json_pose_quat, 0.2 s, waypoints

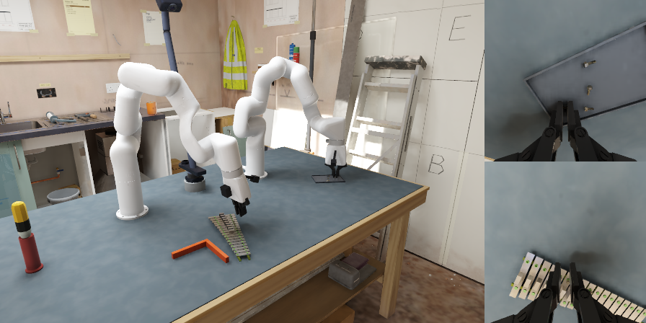R 420 -45 66, -1 20 -98, 100 4 0, 13. L 352 617 29, 3 2 -100, -87 -49 -3, 6. Camera 1304 -710 613, -75 58 -31, 61 79 -2
{"right": {"position": [0.420, -0.045, 0.066], "rotation": [0.073, -0.691, -0.716, -0.071], "gripper": 0.013}, "left": {"position": [0.352, 0.617, 0.029], "rotation": [0.014, -0.863, 0.505, -0.008], "gripper": 0.006}}

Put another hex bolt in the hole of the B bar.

{"right": {"position": [0.434, -0.014, 0.087], "rotation": [0.069, -0.725, -0.681, -0.074], "gripper": 0.014}, "left": {"position": [0.352, 0.617, 0.031], "gripper": 0.004}}
